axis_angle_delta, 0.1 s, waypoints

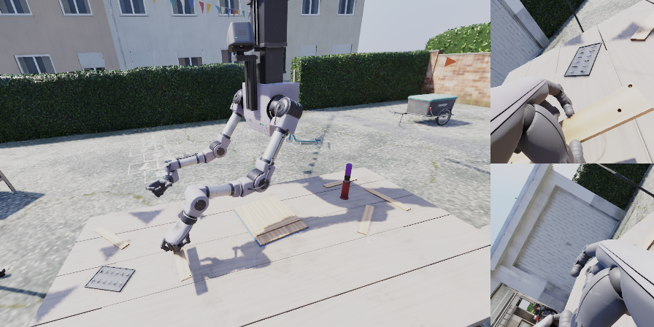R 628 -12 189, -10 98 17, 99 11 -3, 30, tips 15 16 109, 24 78 110, 5 44 74, -11 40 66, -27 38 59. L 631 305 72, 0 -6 -100, -99 -15 1, 19, tips 16 -24 108, 23 -70 109, 5 -45 63, -12 -43 55, -28 -40 51. Base. Camera 674 1040 734, -40 -82 -41, -89 46 -5

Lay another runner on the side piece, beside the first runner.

right position: 1.2 0.1 -0.8; rotation: 0.46 0.72 -0.53 6.8; gripper: 3.1; thumb: 0.0 0.1 0.0; index: 0.0 0.1 0.0; middle: 0.0 0.0 0.0; ring: 0.0 0.0 0.0; little: 0.0 0.0 0.0
left position: 0.8 -7.2 4.0; rotation: -1.00 0.09 0.00 17.3; gripper: 0.4; thumb: 0.1 -1.4 -0.5; index: -0.1 1.5 -0.6; middle: 0.0 0.0 0.0; ring: 0.0 0.1 0.1; little: 0.0 0.0 0.0
base: 0.0 0.0 0.0
